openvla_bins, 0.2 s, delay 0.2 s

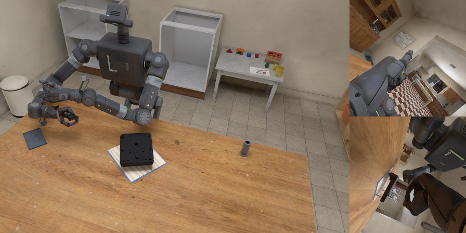R -536 42 1418, 75 59 -31, 63 -47 62, 0, tips 17 39 107, 19 51 108, 7 45 63, -10 43 56, -22 41 51. L -634 -154 1263, -86 -45 22, 41 -39 82, 0, tips 68 -94 79, 21 -34 68, 6 -30 60, -11 -25 55, -29 -43 71. Base. Camera 1126, 7 -76 -65

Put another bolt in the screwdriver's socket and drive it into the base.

128 128 128 128 128 128 0 128 128 128 128 128 128 128 128 128 128 128 128 128 128 128 143 128 132 129 120 122 1 128 128 128 128 128 128 128 128 128 128 128 128 128 128 128 128 128 128
